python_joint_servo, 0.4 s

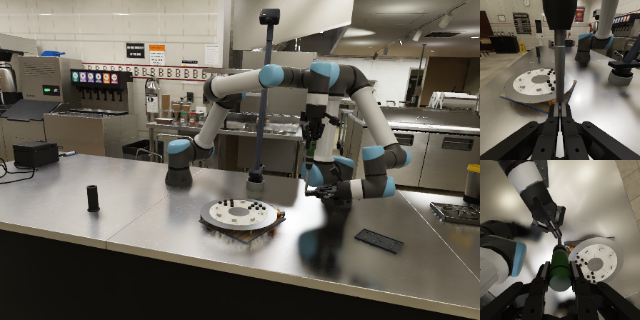R joints 57 34 47 81 91 0, 343 262 333, 1 -2 -100, 84 -53 2, 30. L joints -42 1 139 69 48 12, 346 283 135, -9 -97 -24, -100 9 0, 1. Camera 1476 231 532, -95 -21 -25, -23 97 5
right.servo_j([0.999, 0.602, 0.813, 1.408, 1.586, -0.007])
right.gripper.move(0.030)
left.servo_j([-0.731, 0.025, 2.422, 1.201, 0.843, 0.216])
left.gripper.move(0.001)

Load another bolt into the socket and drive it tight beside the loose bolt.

right.servo_j([1.000, 0.594, 0.828, 1.423, 1.588, -0.360])
right.gripper.move(0.000)
left.servo_j([-0.731, 0.026, 2.421, 1.198, 0.843, 0.215])
left.gripper.move(0.000)
